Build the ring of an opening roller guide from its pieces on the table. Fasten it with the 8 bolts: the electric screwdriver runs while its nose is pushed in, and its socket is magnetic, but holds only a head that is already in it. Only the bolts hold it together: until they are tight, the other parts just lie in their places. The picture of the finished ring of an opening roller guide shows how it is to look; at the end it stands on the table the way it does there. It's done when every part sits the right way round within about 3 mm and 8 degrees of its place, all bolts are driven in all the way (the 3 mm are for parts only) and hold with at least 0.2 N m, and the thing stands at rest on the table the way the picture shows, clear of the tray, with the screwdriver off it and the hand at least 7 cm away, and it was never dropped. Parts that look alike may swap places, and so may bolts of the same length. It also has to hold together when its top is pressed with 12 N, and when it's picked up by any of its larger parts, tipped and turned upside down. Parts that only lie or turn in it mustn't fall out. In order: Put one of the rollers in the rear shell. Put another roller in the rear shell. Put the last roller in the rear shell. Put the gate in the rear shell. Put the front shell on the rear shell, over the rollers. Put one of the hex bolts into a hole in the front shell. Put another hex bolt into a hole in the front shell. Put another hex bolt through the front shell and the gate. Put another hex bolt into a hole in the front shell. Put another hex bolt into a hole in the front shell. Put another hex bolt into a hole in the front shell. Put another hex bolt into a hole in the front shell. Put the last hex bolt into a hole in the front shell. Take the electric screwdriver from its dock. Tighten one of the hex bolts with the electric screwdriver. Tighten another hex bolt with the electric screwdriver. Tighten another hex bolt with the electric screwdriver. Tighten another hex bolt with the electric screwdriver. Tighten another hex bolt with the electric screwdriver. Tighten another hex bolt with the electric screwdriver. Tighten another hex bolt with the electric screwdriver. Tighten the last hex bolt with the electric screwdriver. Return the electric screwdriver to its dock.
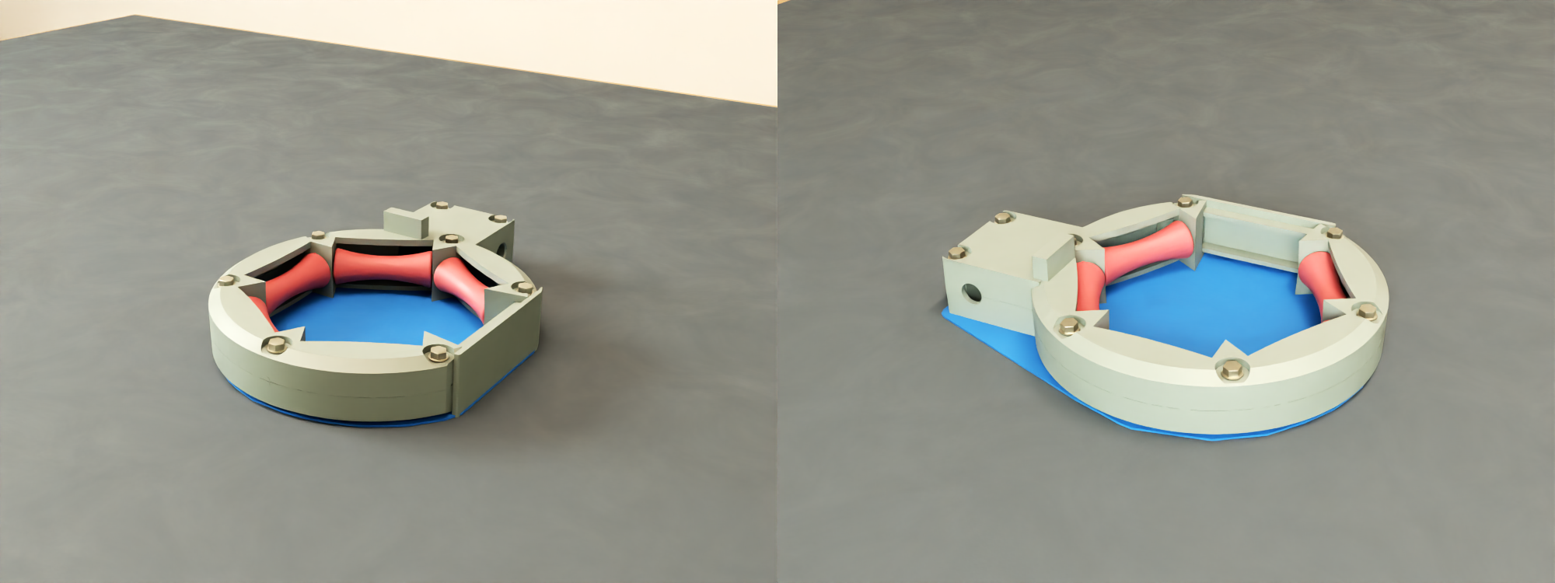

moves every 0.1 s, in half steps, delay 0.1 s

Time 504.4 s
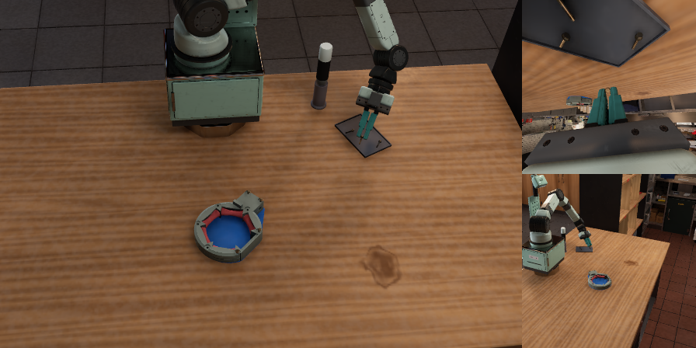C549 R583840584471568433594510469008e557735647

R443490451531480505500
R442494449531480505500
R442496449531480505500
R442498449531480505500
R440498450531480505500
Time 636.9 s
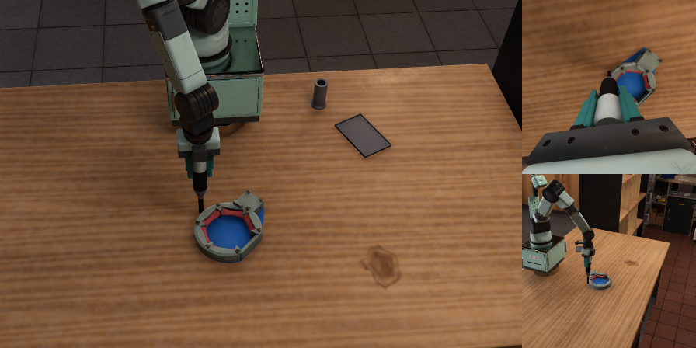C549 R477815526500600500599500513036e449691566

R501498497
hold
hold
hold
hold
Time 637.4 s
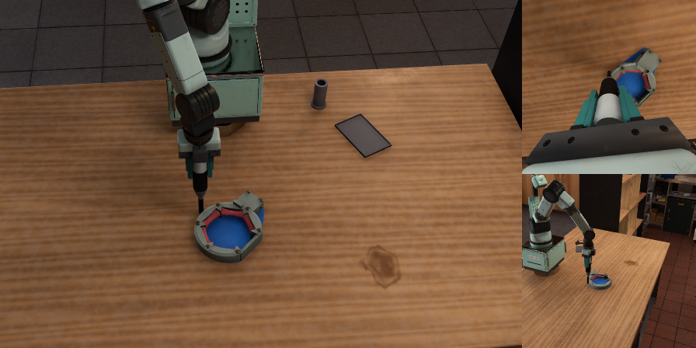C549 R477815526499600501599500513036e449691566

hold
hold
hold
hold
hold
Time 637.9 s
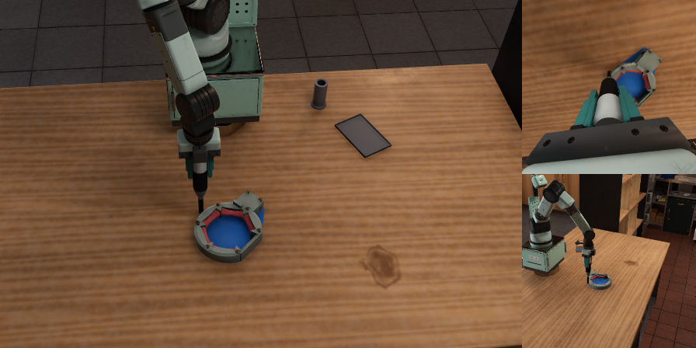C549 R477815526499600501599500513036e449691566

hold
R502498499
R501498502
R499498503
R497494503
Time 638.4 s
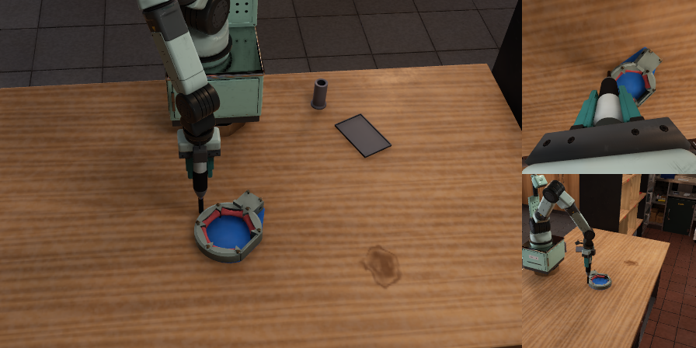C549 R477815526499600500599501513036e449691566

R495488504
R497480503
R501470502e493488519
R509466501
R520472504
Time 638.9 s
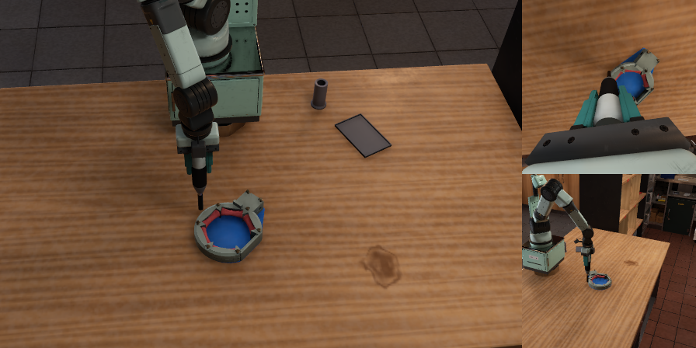C549 R477811526500600500599500513036e448689570

R532480509
R540490515
R538500513
R530508509
R521512506
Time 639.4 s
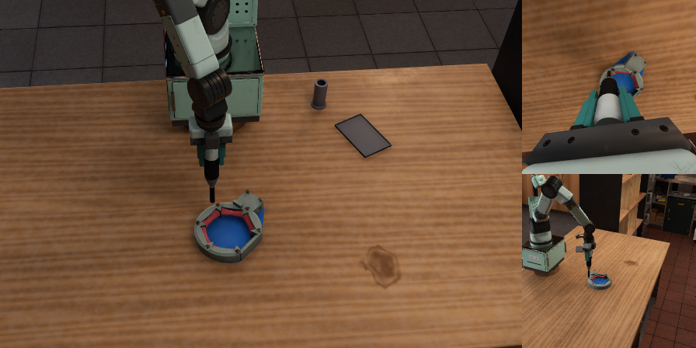C549 R485807529500600500599500513036e453686571

R509510501
R502504499
R500500500
hold
hold
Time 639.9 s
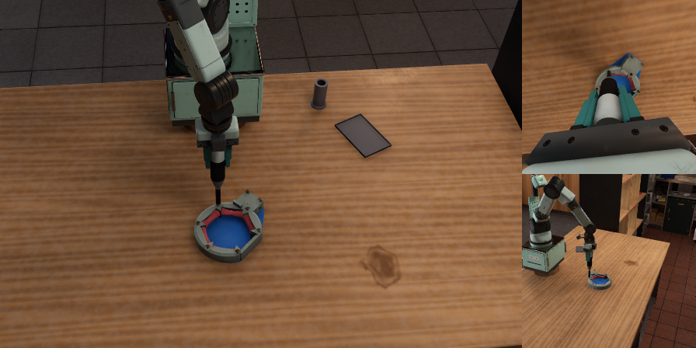C549 R488810530500600500599500513036e455687569

hold
hold
hold
hold
hold
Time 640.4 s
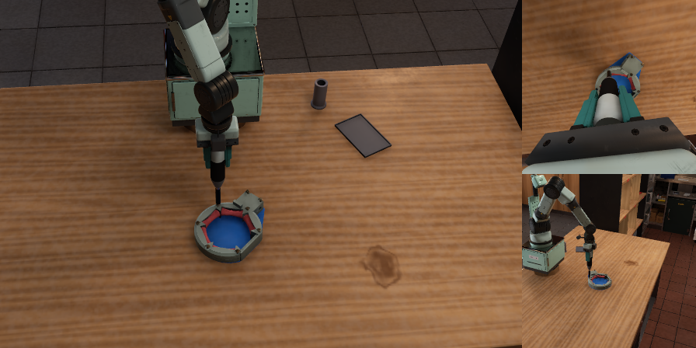C549 R488810530500600500599500513036e455687569

hold
hold
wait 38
R500500500
R498502501
R498504501
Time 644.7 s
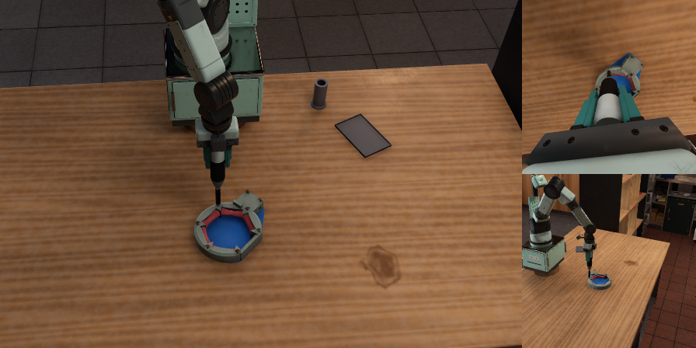C549 R488810530500600500599500513036e455687569

R500504500
R502504499
R500504500
R500504500
R500502500
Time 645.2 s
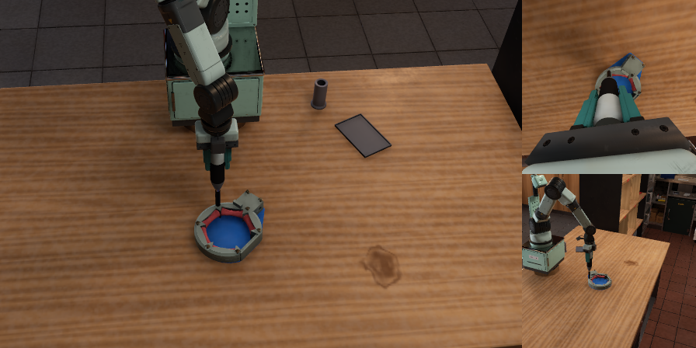C549 R488812530500600500599500513036e455688568

R500502500
R498504501
hold
hold
R501502502
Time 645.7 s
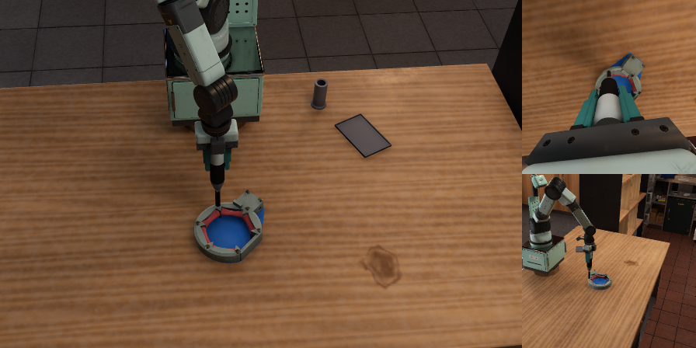C549 R487812530501600500599499513036e455688567

hold
hold
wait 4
R500504500
R500506500
R500506500
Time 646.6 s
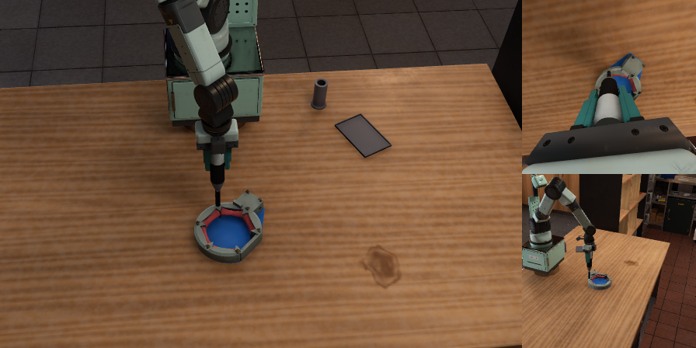C549 R488812530500600500599500513036e455688567

R500506500
hold
R501506502
hold
hold
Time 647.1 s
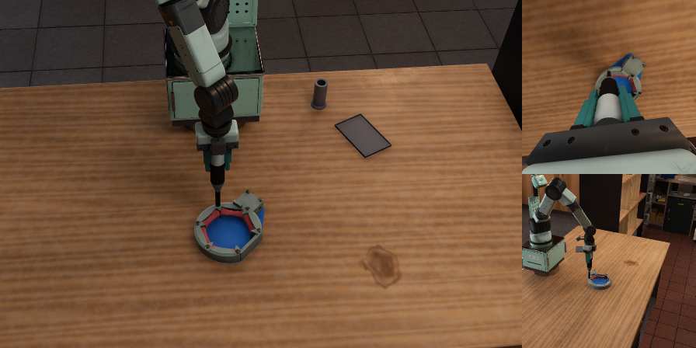C549 R488813530500600500599500513036e455689567

R500504500500500500500
hold
hold
hold
hold
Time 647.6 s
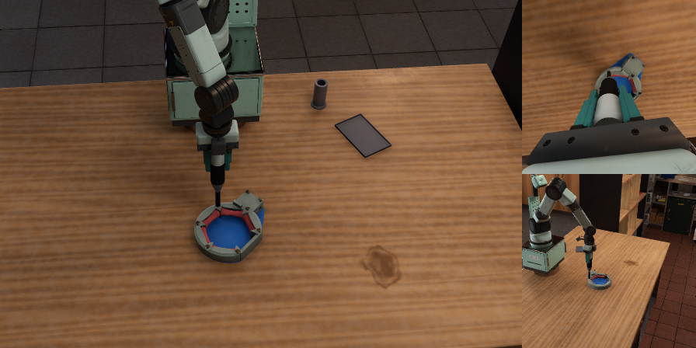C549 R488813530500600500599500513036e456689567

R498504501
hold
R500506500
hold
hold
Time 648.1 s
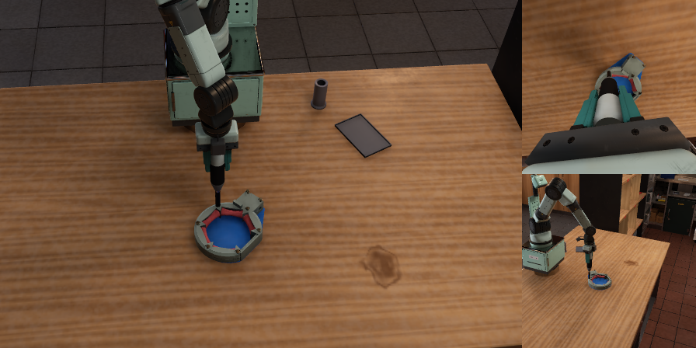C549 R488813530500600500599500513036e455689567

hold
hold
R500506500
hold
hold
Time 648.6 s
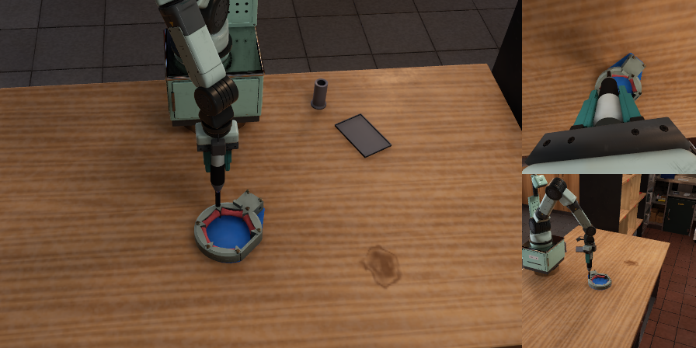C549 R488813530500600500599500513036e456689566

R497504499
hold
R498506501
hold
R500506500
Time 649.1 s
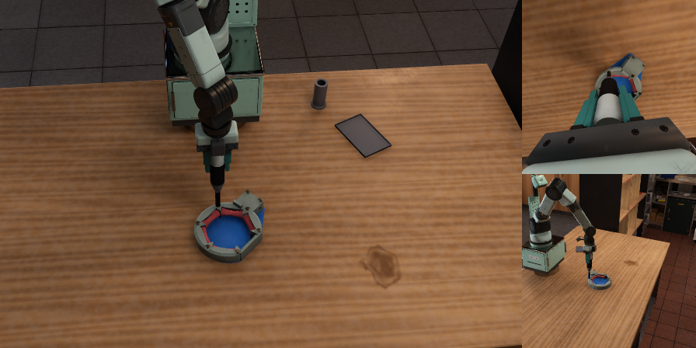C549 R487813530500600500599500513036e455689566

hold
hold
hold
R500508500
hold
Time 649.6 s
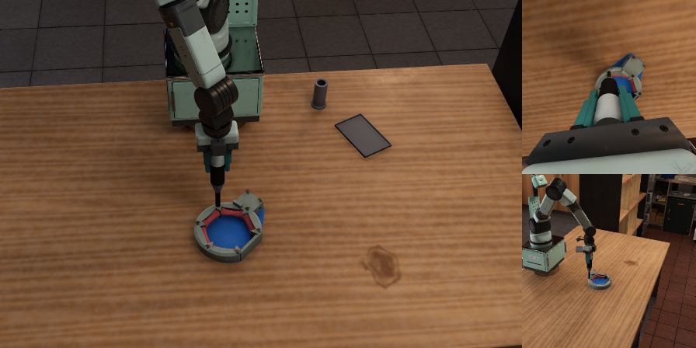C549 R488813530500600500599500513036e456689566

hold
hold
hold
hold
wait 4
R504504501499500504500
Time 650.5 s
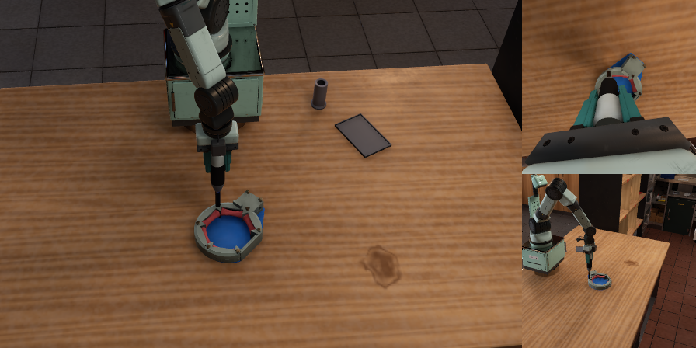C549 R488813530500600500599500513036e456689566

R515498501497500511500
R528496504497500522500e558498490
R540500506495500531500
R544504507494500533500
R546508506494500535500
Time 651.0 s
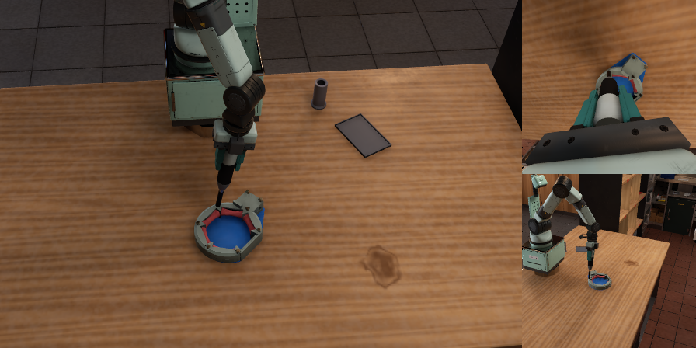C549 R495813531481598497597519513036e468688564

R544510507496500535500
R542512506496500533500
R529504505498500520500
R509490501500500500500
R497474503503500482500
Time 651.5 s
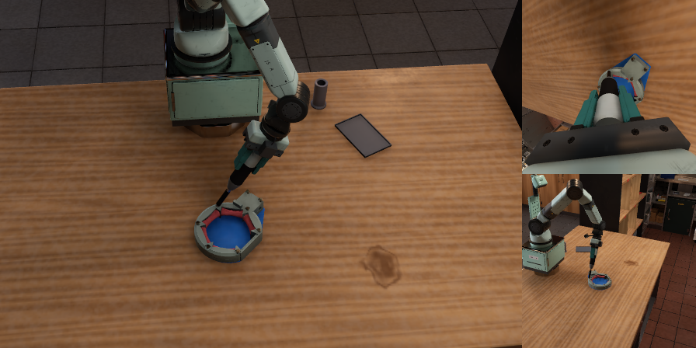C549 R504815532456590494589544512036e489695558

R495464506504500473500
R500466513504500472500
R506474519503500470500
R510482524503500470500
R511486528505500469500
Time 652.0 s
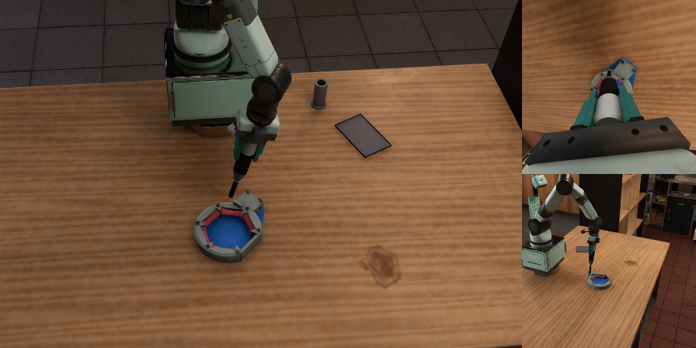C549 R504808535481598497597520513035e477687567

R510494526504498473500
R510502520504498480500
R509508514502500487500
R504508507
R503504501
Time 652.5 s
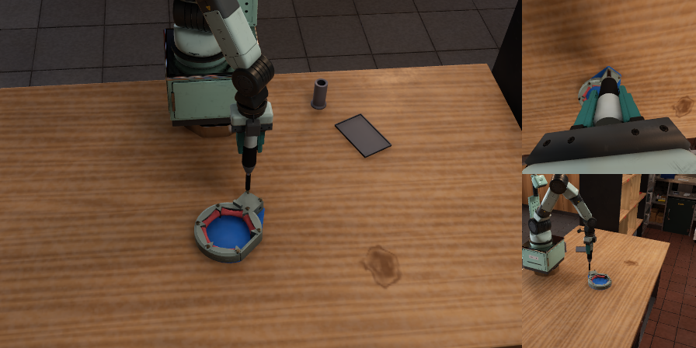C549 R507808541500600500599500513036e469684571

hold
hold
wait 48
R500500500
R500502500
R500504500
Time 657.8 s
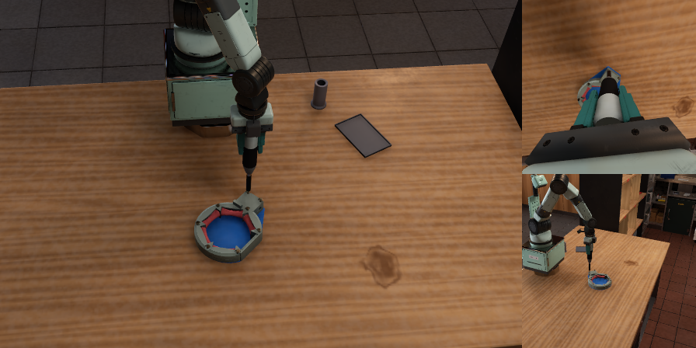C549 R507809541500600500599500513036e469684570

R500504500
R500504500
R500504500
R500504500
R500506500
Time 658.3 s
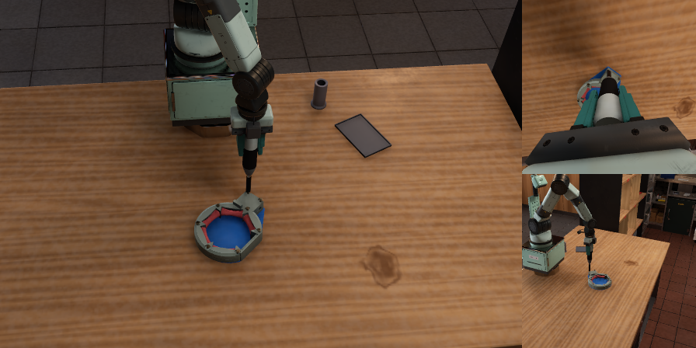C549 R507810541500600500599501513036e470685569

hold
R500504500
hold
hold
hold
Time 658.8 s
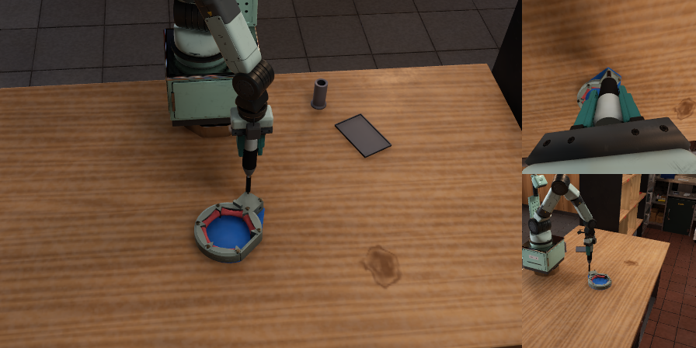C549 R507811541500600500599500513036e470685569

hold
R500502500
hold
hold
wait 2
R500504500
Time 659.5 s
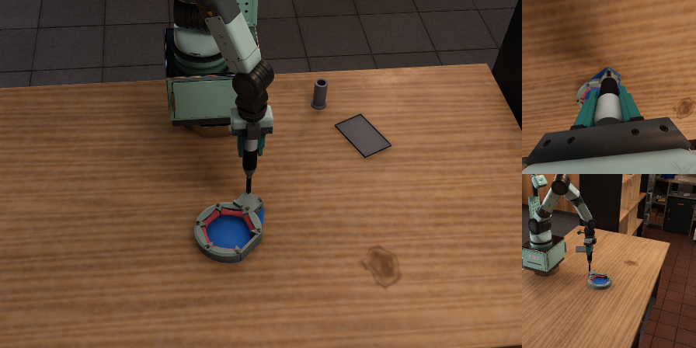C549 R507811541500600500599500513036e470685569

R500506500
R500506500
hold
R500506500
hold
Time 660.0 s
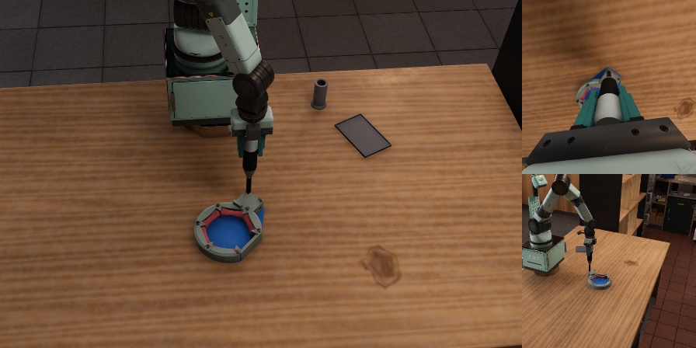C549 R507811541500600500599500513036e470685568

hold
hold
R498504501
hold
Re493506492
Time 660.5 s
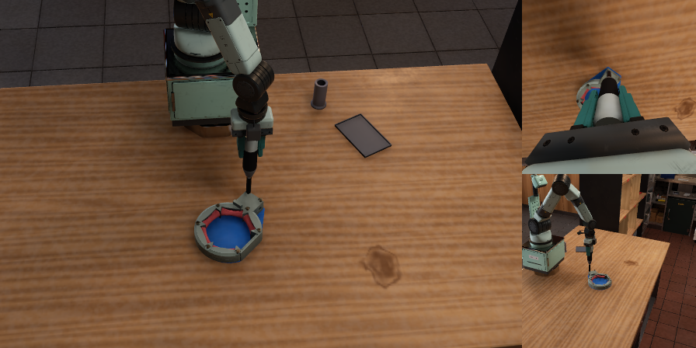C549 R507812541500600500599500513036e470685568

R500504500
hold
R500504500
hold
R500506500
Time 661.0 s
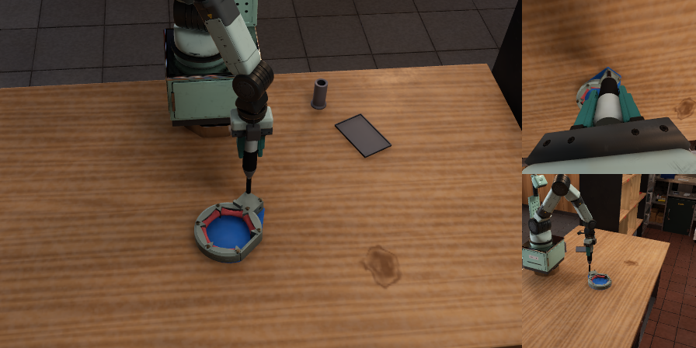C549 R507812541500600500599500513036e469686568

hold
hold
R498504501
hold
R501504502
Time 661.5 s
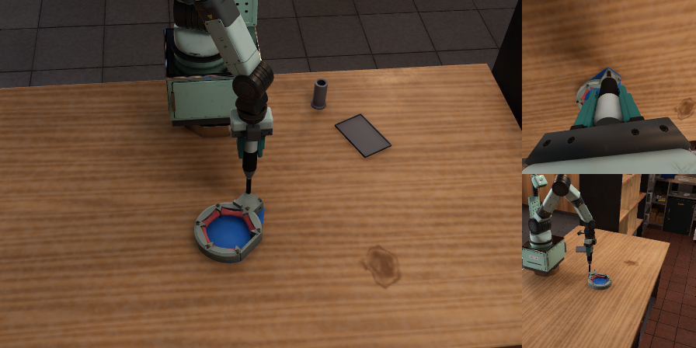C549 R507812541500600500599500513036e469686567

hold
hold
R500504500
R500506500
hold
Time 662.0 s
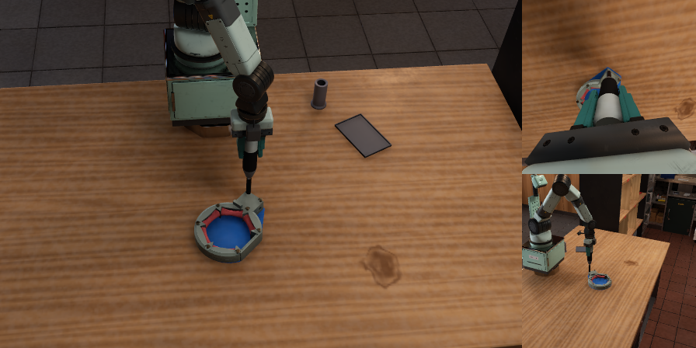C549 R507812541500600499599501513036e470686567

hold
hold
hold
R498504501
hold
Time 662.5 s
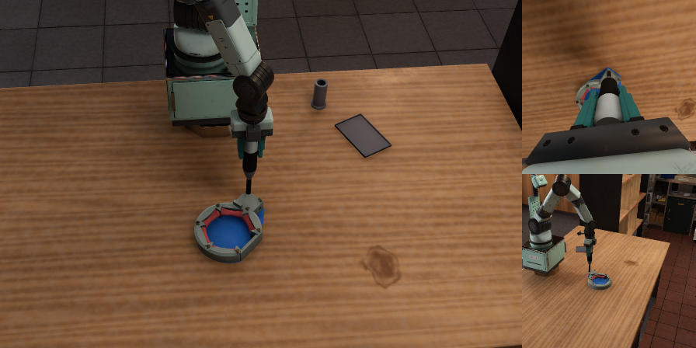C549 R507813541499600499599501513036e470686567

R500506500
hold
hold
hold
hold
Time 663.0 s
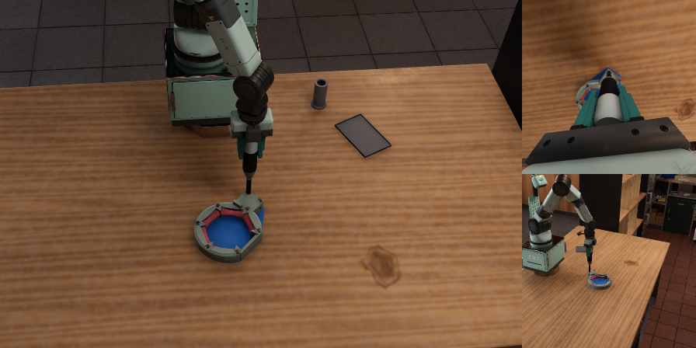C549 R507813541499600499599501513036e470687567

hold
R500504500
hold
R500506500
hold
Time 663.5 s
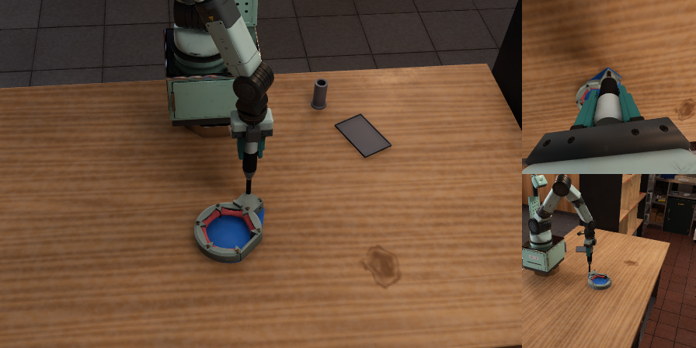C549 R507813541499600499599501513036e470687567

hold
hold
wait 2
R498506501
hold
hold
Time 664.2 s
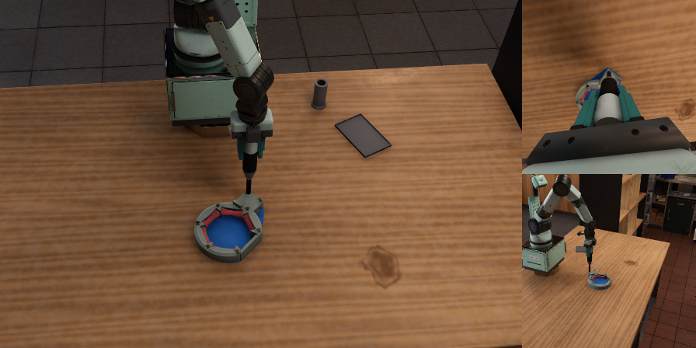C549 R507813541500600499599501513036e470687567

hold
R500506500
hold
hold
hold
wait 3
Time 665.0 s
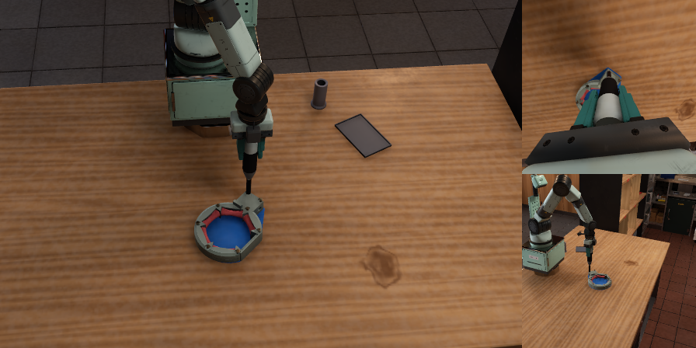C549 R507813541500600500599500513036e470687566

hold
hold
hold
hold
hold
hold
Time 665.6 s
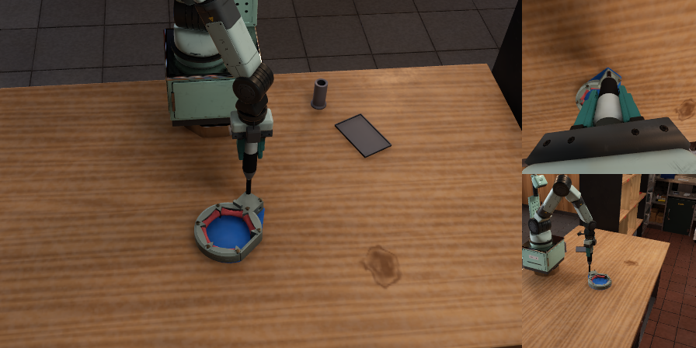C549 R507813541500600500599500513036e470687566

hold
hold
hold
hold
hold
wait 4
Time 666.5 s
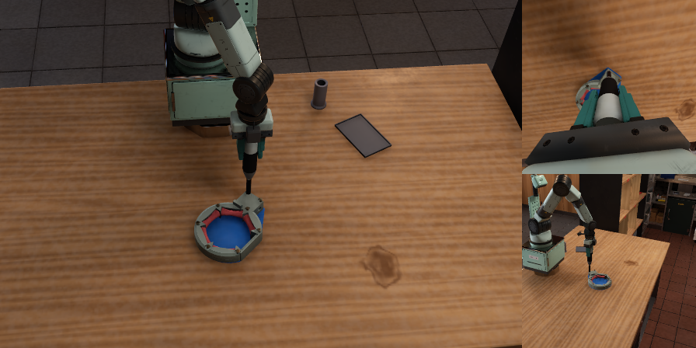C549 R507813541500600500599500513036e470687566

hold
hold
hold
hold
hold
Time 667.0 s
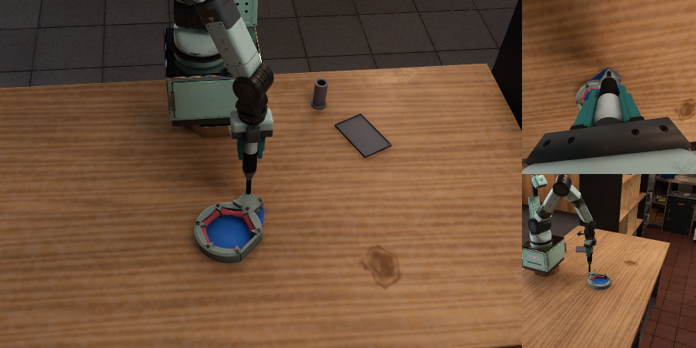C549 R507813541500600500599500513036e470687566

hold
hold
hold
hold
hold
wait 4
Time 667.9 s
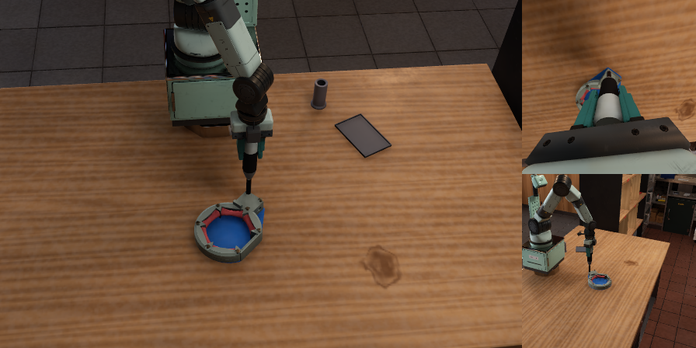C549 R507813541500600500599500513036e470687566

hold
hold
hold
hold
hold
